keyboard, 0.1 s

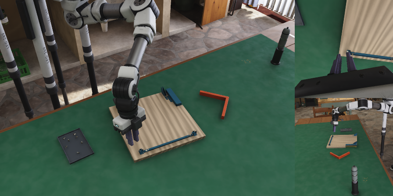R -50 821 680, 10 99 -13, 69 2 72, 17. Base. Camera 896, 0 67 74, 100 0 0

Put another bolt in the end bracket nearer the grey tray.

> a11 r2 w2 k3 q5 j2
